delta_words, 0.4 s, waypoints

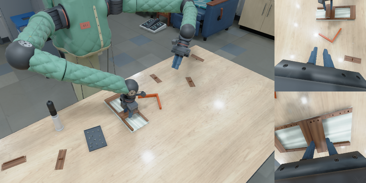R -76 888 848, -11 99 8, 59 13 -80, 38. L 209 702 1044, -31 86 -41, -48 24 85, 21. Base. Camera 1693, -2 65 76, 100 2 0

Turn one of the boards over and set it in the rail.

R right 0 close 3 L left 1 down 13 near 8 tipnear 1 cw 25 tipright 16
